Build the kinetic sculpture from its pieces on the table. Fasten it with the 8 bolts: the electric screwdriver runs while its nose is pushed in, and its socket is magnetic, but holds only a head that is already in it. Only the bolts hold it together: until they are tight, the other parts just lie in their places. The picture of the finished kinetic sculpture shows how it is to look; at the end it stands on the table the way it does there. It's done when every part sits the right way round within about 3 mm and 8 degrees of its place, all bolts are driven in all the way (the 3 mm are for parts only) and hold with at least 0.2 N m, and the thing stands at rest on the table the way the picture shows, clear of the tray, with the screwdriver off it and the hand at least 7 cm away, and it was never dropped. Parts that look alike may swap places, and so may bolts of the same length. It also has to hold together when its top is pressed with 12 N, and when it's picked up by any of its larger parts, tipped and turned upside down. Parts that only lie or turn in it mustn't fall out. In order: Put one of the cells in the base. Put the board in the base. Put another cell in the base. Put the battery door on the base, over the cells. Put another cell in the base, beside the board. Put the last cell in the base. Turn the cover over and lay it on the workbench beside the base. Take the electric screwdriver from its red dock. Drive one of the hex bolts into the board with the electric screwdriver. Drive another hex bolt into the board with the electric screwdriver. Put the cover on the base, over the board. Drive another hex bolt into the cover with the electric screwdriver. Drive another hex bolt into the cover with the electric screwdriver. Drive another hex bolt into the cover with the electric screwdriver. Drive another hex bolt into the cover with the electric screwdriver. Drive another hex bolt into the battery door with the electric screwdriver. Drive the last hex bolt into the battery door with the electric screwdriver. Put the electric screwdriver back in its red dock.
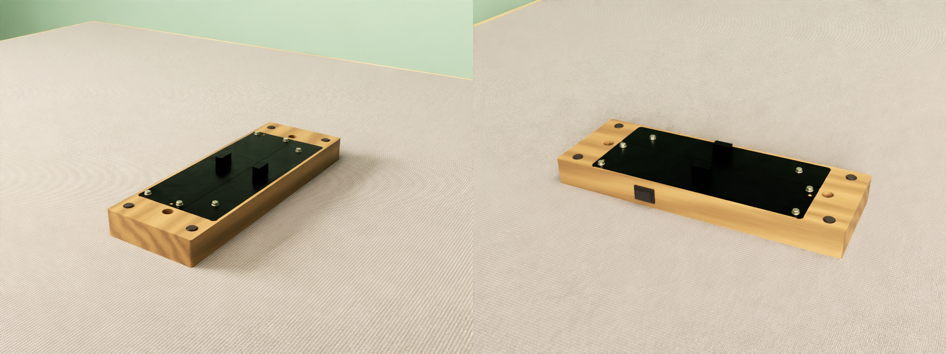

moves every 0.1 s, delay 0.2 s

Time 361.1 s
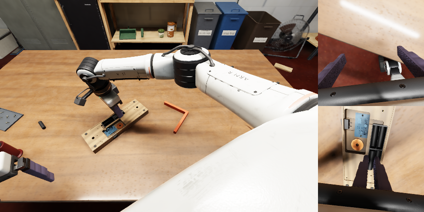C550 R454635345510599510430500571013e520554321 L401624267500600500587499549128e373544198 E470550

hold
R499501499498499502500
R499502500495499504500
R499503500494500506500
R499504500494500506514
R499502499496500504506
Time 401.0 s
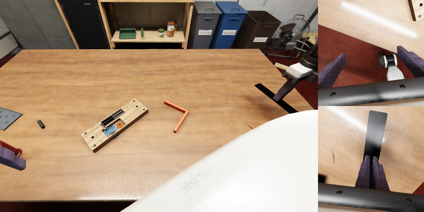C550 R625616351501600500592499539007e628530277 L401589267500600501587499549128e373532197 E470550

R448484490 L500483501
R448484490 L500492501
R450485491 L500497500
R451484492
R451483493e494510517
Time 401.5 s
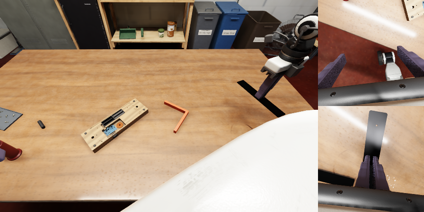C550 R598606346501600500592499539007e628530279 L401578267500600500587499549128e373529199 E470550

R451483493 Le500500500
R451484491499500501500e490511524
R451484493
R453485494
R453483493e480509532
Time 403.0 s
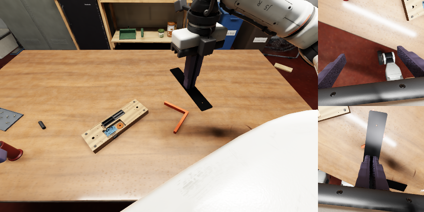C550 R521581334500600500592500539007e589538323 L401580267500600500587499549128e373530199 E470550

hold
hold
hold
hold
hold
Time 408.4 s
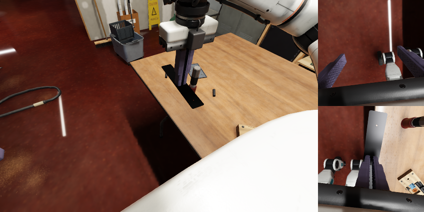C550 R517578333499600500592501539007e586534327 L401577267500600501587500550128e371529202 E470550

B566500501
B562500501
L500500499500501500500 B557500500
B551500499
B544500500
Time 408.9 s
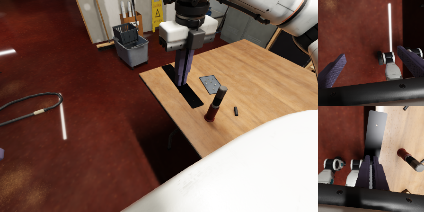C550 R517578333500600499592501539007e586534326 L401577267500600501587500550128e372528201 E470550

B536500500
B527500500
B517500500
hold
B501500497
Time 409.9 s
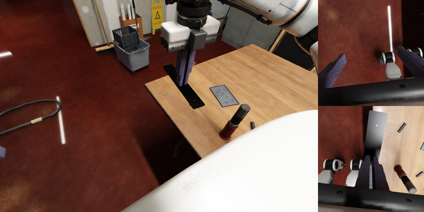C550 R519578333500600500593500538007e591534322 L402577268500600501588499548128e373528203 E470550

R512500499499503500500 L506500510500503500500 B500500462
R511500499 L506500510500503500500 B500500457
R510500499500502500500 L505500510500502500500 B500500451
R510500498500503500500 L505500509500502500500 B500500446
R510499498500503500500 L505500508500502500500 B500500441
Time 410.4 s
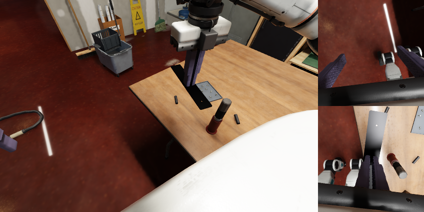C550 R525578332499600500594501533007e598535318 L405577274501600500590499543128e374528210 E470550

R510500499 L505500508500502500500 B500500437
R509500499500502500500 L505500507500502500500 B500500433
R508500498500502500500 L505500506500502500500e502495506 B500500430
R507500498500502500500 L504500506501502500500 B500500426
R507500498 L503499506501502500500 B500500423
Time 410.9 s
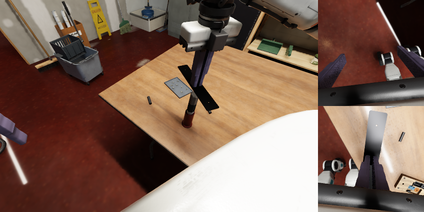C550 R530578332499600500596501529007e603535314 L408577278501600500592499540128e375527216 E470550

R507500499500502499500 L503500506 B500500421
R505499499 L504500505500501501500 B500500419
R504499499500501500500 L503500503500501501500 B500500417
R504500499 L502499503500501500500 B500500415
R504500499500501500500 L502499503 B500500415
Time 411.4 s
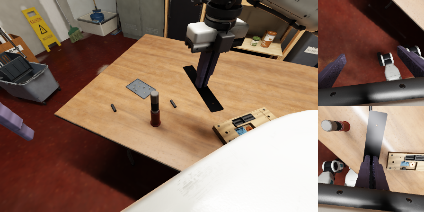C550 R533578331500600500597500526007e606535312 L410578281500600500593500537128e377526220 E470550

L501500502501501500500 B500500415
B500500415
B500500416
L500500499 B500500417
R499500500 B500500418
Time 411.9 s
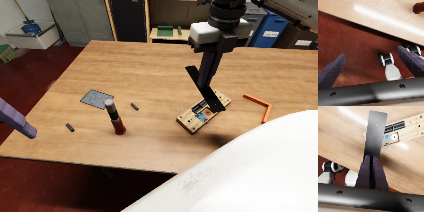C550 R535578331499600500597500525007e607535311 L410578282501600500593499536128e377526220 E470550

R498500500500499500500 L499500498500499500500 B500500420
R497500501 L498500497 B500500423
R495500501500499500500 L497500496500499500500 B500500426
R494500501 L497500496500499500500 B500500429
R495500501500499500500 L497500495500499500500 B500500432
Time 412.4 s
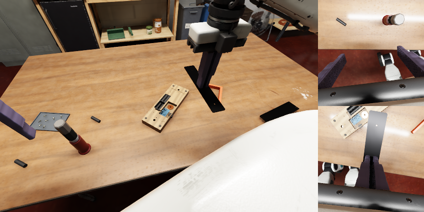C550 R534578331499600500597501526007e605535312 L409578281501600500593499537128e376526219 E470550

R494499501500498500500 L497500494500498500500 B500500437
R493499501500498500500 L496500494 B500500441
R492500501500498500500 L495500493500498500500 B500500446
R492500502500498500500 L495500493500498500500 B500500450
R491500502500498500500 L495499492501498500500 B500500456
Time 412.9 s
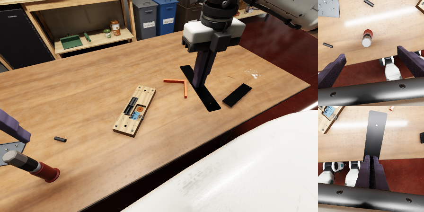C550 R530578331499600500596501529007e601535316 L408578278501600500592499539128e375527214 E470550

R490500501500498500500 L495500492500498500500 B500500461
R489500501500498500500 L495500491500497500500 B500500467
R489500502500497500500 L495500491500497500500 B500500473
R489500501500497500500 L494500490500497500500 B500500479
R489500501500497500500 L494500490500498500500 B500500485
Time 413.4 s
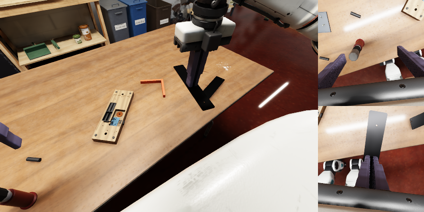C550 R525578332499600500595501533007e595535320 L405578273500600500590499544128e374527207 E470550

R489500501500497500500 L494500490500498500500 B500500491
R489500501500497500500 L495500490500497500500
R489499501 L495500490500497500500
R491499501500499500500 L496500492500498500500
R495500500500499500500 L498500496
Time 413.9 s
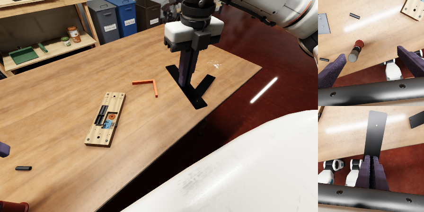C550 R519578333499600500592501538007e588535324 L402578268500600501588499548128e373528200 E470550

hold
hold
hold
hold
hold
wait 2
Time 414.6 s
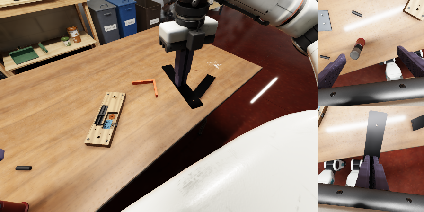C550 R517578333499600500592501539007e587535324 L401578267500600501587499549128e373528199 E470550

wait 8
E505500
E524500
E554500
E587500
E616500
E634500
E638500
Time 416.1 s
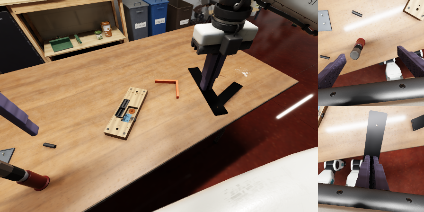C550 R549578322499600500600501508007e613535292 L418578295500600500598499519128e370528240 E488550

E628500
E606500
E572500
hold
hold
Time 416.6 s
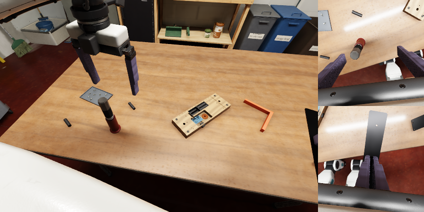C550 R595578274499600500585501447007e629535212 L474578331501600500590499457128e403528315 E525550

hold
hold
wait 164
B501500500
B510500500
B525500499
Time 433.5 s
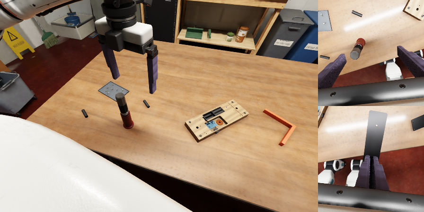C550 R598578269499600500582501442007e628535205 L480578332501600500588499452128e408528320 E528550

B541500499
B551500499
B554500499
R500500499 B550500499
B540500499
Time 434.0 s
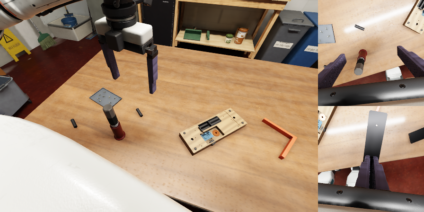C550 R598578269499600500582501442007e627535204 L480578332501600500588499452128e408528320 E528550

B526500499
R499499499
hold
hold
hold
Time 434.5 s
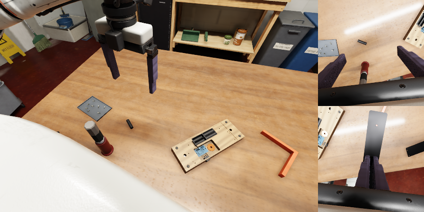C550 R598578269499600500582501442007e627535205 L480578332501600500588499452128e408528320 E528550

hold
hold
hold
hold
hold
hold
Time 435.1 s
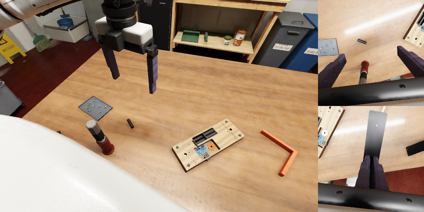C550 R598578269499600500582501442007e627535204 L480578332501600500588499452128e408528320 E528550

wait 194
L499504500500497500460
L497512501500492500460
L493524502500484500460
L489538503500475500460
L486547503500469500460
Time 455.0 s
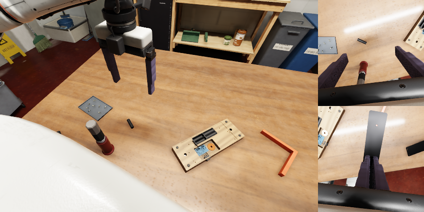C550 R598578269499600500582501442007e627535205 L479583333501600500593500463096e406531320 E528550

L484550502500467500460
L484550502500467500475
L485549503500467500500
L488546503500470500500
L490542501501474500500
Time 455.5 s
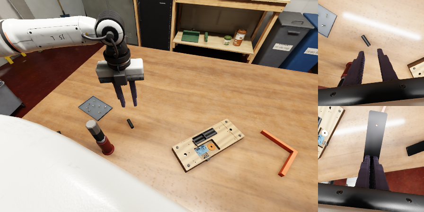C550 R598578269499600500582501442007e627535204 L471610334500600500597500523032e398540315 E528550

L493537501501481500500e497506497
Re500500500 L495534502500489499500
L497529502e501506501
Re500502501 L498522501500499500500
L501510502e503502501
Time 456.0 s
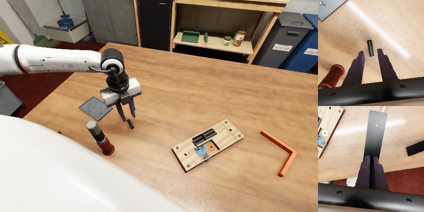C550 R598577269499600500582501442007e628535205 L467629335501600499586500551032e397543314 E528550

hold
hold
hold
L500500500
hold
hold
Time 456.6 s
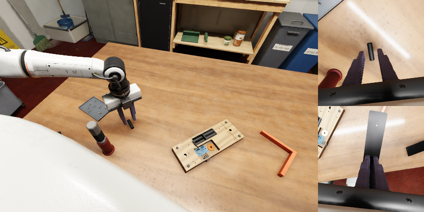C550 R598579269499600500582501442007e628536204 L467634335501600500586499551032e398546314 E528550

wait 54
L501506499
L501514497
L501516497
L500513499
L500507500501500500500
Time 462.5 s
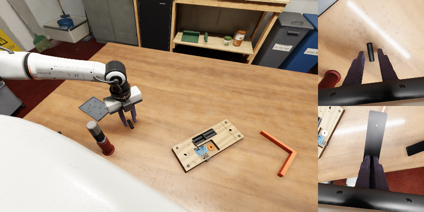C550 R598579269499600500582501442007e628536204 L468639334501600500586500551032e399548315 E528550

hold
hold
L500500500500500500468
hold
hold
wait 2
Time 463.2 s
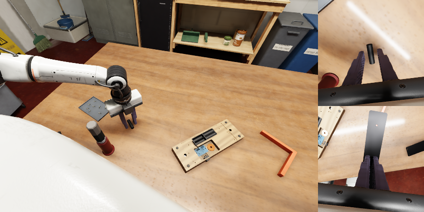C550 R598579269499600500582501442007e628536204 L468641335501600501586499551032e399549315 E528550

hold
hold
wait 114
L499495500
L499488500
L501476500
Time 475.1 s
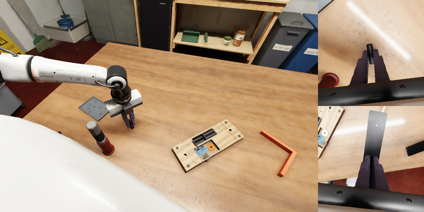C550 R598579269499600500582501442007e628536204 L468640334501600501586499551013e399548314 E528550

L502465500500501501500
L513465497500509501500
L527474491501520501500
L538485487502527501500
L543493486502531501500e536499521
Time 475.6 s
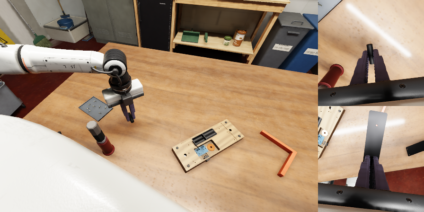C550 R598579269499600500582501442007e628536204 L473625333500600502592499538013e401545317 E528550

L546497486502532500500
L549498487502531499500
L550499487502530499500
L551499489502530499500e546500513
L549500489503530498500
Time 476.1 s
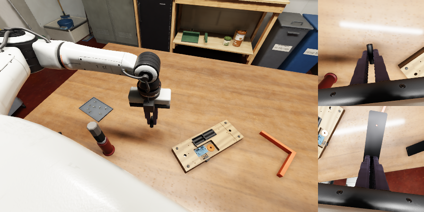C550 R598580269499600500582501442007e628536204 L499623325501600505598500481013e424547327 E528550

L547500487503529498500
L546501486502528498500
L547502486502528498500
L547503486502527497500
L547503486502526497500
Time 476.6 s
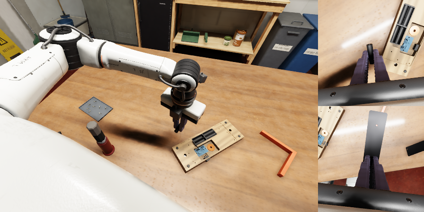C550 R598579269499600500582501442007e628536204 L525623318507599507573500432013e447547330 E528550

L539508489501521497500
L526514492501515498500
L513517495500508499500
L505516497500503499500
L500510499
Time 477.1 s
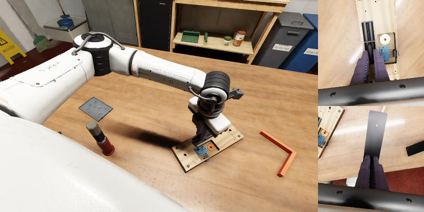C550 R598579269499600500582501442007e628536204 L542629312512599506547500411013e462551327 E528550

L499504500
hold
L500500500
hold
hold
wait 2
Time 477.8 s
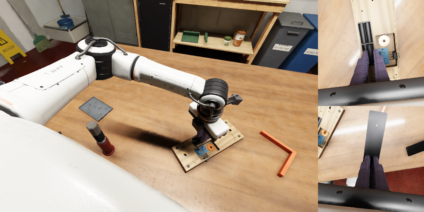C550 R598579269499600500582501442007e628536204 L542631312513599506546499411013e462552327 E528550

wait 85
L500503499e501498500
L500507498
L500508499
L500506500
L499504500
L498502499
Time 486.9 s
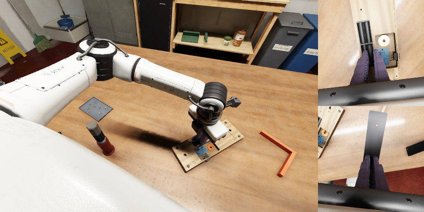C550 R598580269499600500582501442007e628536204 L542634312513599506546499411013e462553327 E528550

hold
L498500499
hold
hold
L500501500499500503500
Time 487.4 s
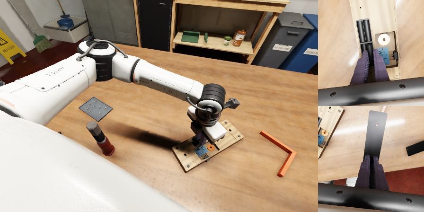C550 R598580269499600500582501442007e628536204 L541635311513599506546499411013e461553327 E528550

L500502500498500506500
L500502499497500507500
L500502499496500507514
L500502499497500505506
hold
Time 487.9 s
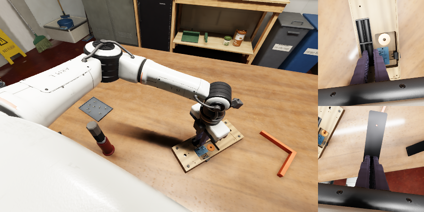C550 R598580269499600500582501442007e627536204 L542636311503600501546500411013e467553325 E528550

hold
hold
hold
hold
hold
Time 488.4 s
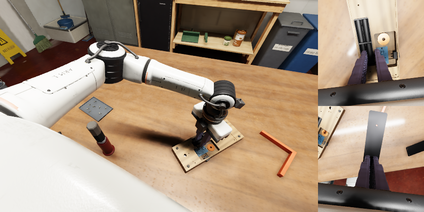C550 R598580269499600500582501442007e628536204 L542636311502600500546500411019e468553325 E528550

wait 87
L500500501
L500496501
L500492501
L500490500
L500492499
L500495499
hold
hold
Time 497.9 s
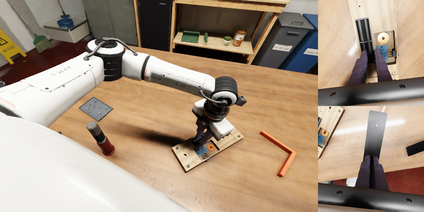C550 R598580269499600500582501442007e628536204 L541632311502600501546500411019e468551325 E528550

L500500500500500500488
hold
hold
hold
hold
hold
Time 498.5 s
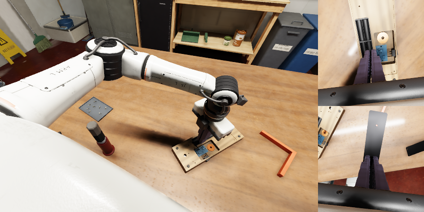C550 R598580269499600500582501442007e628536204 L541632311502600501546500411004e468551325 E528550

hold
L497501500
L494501499
L493501500
L495501500
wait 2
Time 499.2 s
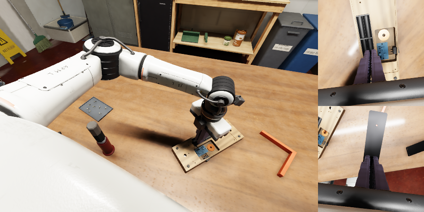C550 R598580269499600500582501442007e628536204 L539632311502600501546500411004e466551326 E528550

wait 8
L500501500
L499502500
L499504500
L500504500
L500504500
